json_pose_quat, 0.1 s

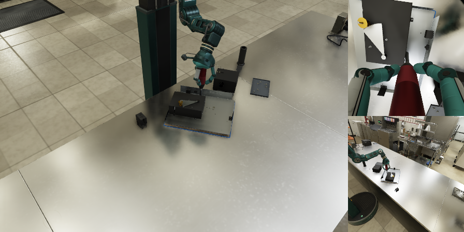R 460 -205 150, 1 -5 -100, -19 98 -6, 28, tips 0 -21 151, 21 12 152, -20 11 151. Base. Camera 1154 -1002 932, -54 48 -69, 67 74 0
{"arm": {"position": [0.460, -0.205, 0.150], "rotation": [0.004, -0.096, 0.995, -0.027], "gripper": 0.028, "thumb": [0.000, -0.021, 0.151], "index": [0.021, 0.012, 0.152], "middle": [-0.020, 0.011, 0.151]}, "base": [0.000, 0.000, 0.000]}

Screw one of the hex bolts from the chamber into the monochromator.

{"arm": {"position": [0.459, -0.205, 0.149], "rotation": [0.003, -0.095, 0.995, -0.027], "gripper": 0.014, "thumb": [-0.002, 0.002, 0.139], "index": [-0.009, 0.001, 0.134], "middle": [0.009, -0.014, 0.128]}}
